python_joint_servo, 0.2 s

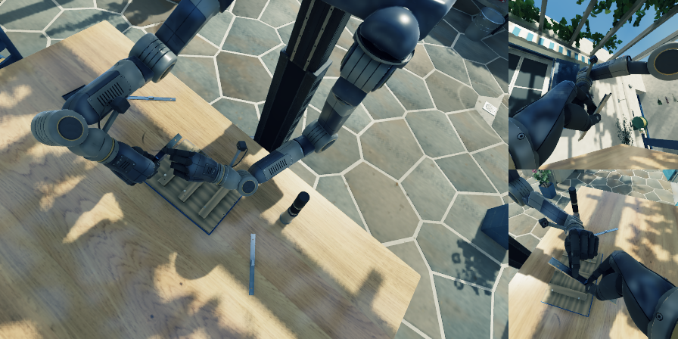R joints 1 67 -29 37 59 -113 -50, 520 -69 259, -48 -22 -85, 2 96 -26, 0, tips 15 37 125, 16 55 126, 7 44 66, -10 42 59, -21 41 54. L joints 3 4 -18 76 136 -53 -103, 477 -59 264, 35 -93 -13, -41 -2 -91, 0, tips 15 -38 125, 16 -55 126, 6 -45 63, -10 -43 56, -22 -42 51. Torso joints 659. Base. Camera 660 253 907, -42 -15 -89, -63 76 17
right.servo_j([0.017, 1.177, -0.501, 0.642, 1.031, -1.976, -0.880])
right.gripper.move(0.000)
right.move_thumb(0.015, 0.037, 0.125)
right.move_index(0.016, 0.055, 0.126)
right.move_middle(0.007, 0.044, 0.066)
right.move_ring(-0.010, 0.042, 0.059)
right.move_little(-0.021, 0.041, 0.054)
left.servo_j([0.046, 0.068, -0.321, 1.324, 2.380, -0.918, -1.804])
left.gripper.move(0.000)
left.move_thumb(0.015, -0.038, 0.125)
left.move_index(0.016, -0.055, 0.126)
left.move_middle(0.006, -0.045, 0.063)
left.move_ring(-0.010, -0.043, 0.056)
left.move_little(-0.022, -0.042, 0.051)
torso.move(0.659)
base.move(0.000, 0.000, 0.000)

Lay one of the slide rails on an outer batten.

right.move_thumb(0.015, 0.046, 0.122)
right.move_index(0.017, 0.045, 0.123)
left.gripper.move(0.010)
left.move_thumb(0.015, -0.029, 0.125)
left.move_index(0.015, -0.065, 0.125)
left.move_middle(0.006, -0.043, 0.068)
left.move_ring(-0.010, -0.041, 0.060)
left.move_little(-0.022, -0.041, 0.054)
